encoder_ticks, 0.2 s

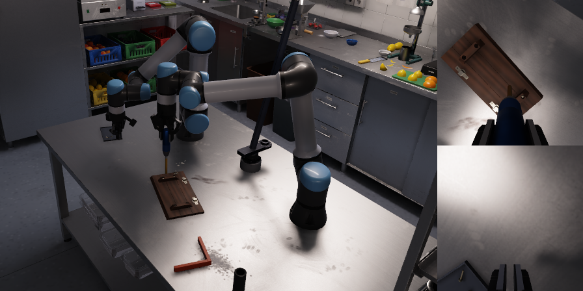R joints -25 -1 135 133 100 30, 435 -493 838, -8 -15 -98, 81 56 -15, 8. L joints 40 14 85 101 91 70, 432 -62 1032, 2 0 -100, 50 -87 1, 32. Camera 1267 1269 1892, -56 -67 -50, -79 62 5
1765,2033,3586,3564,3186,2392,8,2503,2208,3021,3194,3081,2845,32

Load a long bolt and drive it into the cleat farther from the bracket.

1689,2044,3625,3700,3190,2355,9,2504,2208,3019,3192,3082,2846,23
